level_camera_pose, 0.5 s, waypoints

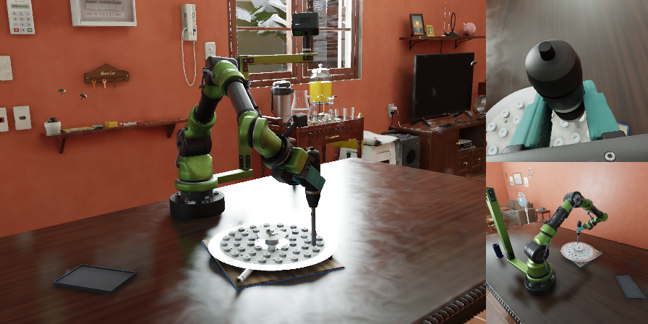R 148 288 1100, 60 61 52, 67 -2 -74, 36. Camera 1228, -1 21 98, 100 3 0
R537572525560561552567498426036

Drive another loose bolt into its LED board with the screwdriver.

R538573524559561552567499426027
